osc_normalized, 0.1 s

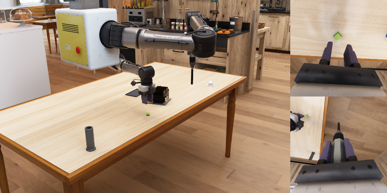R 431 -332 396, 0 0 -100, 57 -82 0, 30. L 312 -95 91, 0 0 -100, 100 3 0, 33. Base. Camera -817 -1350 733, 62 70 -34, 74 -67 -3

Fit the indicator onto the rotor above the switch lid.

[0.000, 0.000, 0.000, 0.000, 0.000, 0.000, 1.00, -0.008, -0.003, 0.000, 0.000, 0.001, 0.194, 0.30, 0.000, 0.000, 0.000]
